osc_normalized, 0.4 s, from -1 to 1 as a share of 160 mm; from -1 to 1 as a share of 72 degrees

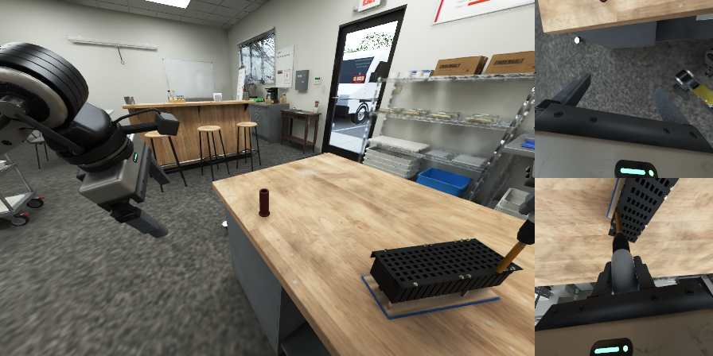R 515 -419 271, 36 -23 -90, 51 86 -1, 35. L 346 281 290, 42 0 -91, -78 -51 -36, 108. Base. Camera 128 23 479, 87 22 -45, 24 -97 0

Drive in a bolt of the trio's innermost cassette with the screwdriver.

[0.000, 0.000, 0.000, 0.000, 0.000, 0.000, 0.55, 0.000, 0.000, 0.000, 0.000, 0.000, 0.000, -0.96, 0.000, 0.000, 0.000]
